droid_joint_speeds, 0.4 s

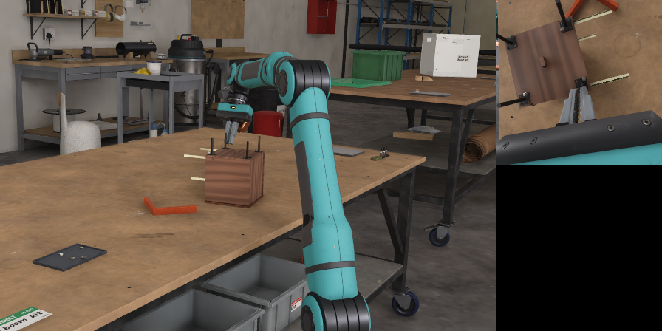R joints 41 22 76 15 101 39, 663 -443 179, -7 40 -91, 98 18 0, 6. Base. Camera -501 1337 555, 51 -83 -21, -85 -53 3

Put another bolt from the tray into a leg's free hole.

[0.01, -0.01, 0.04, 0.00, -0.03, 0.00, 1.00, 0.000, 0.000, 0.000]
